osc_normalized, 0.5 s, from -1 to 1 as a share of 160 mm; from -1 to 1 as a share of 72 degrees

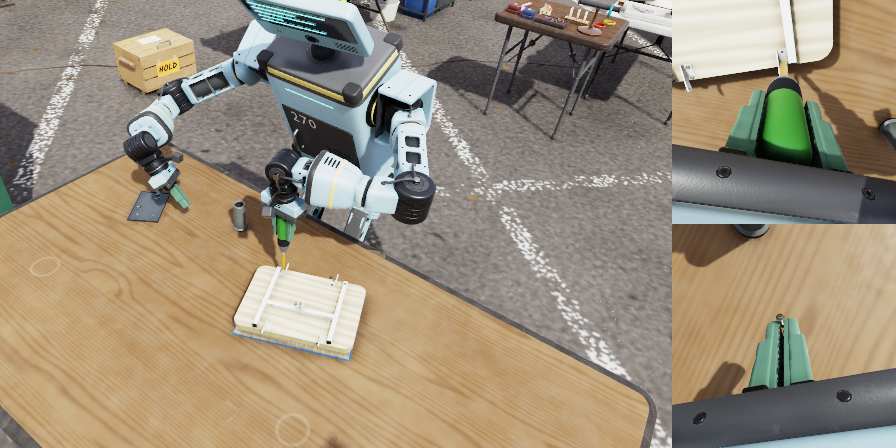R 457 -229 86, -17 56 -81, 81 55 21, 3. L 450 154 181, -1 0 -100, 2 -100 0, 33. Base. Camera 1232 803 1094, -64 -40 -65, -58 81 7

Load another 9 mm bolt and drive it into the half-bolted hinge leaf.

[0.033, 0.678, 0.171, 0.303, 0.239, -0.130, 0.89, 0.000, 0.000, -0.006, 0.000, 0.000, 0.000, 0.59, 0.000, 0.000, 0.000]
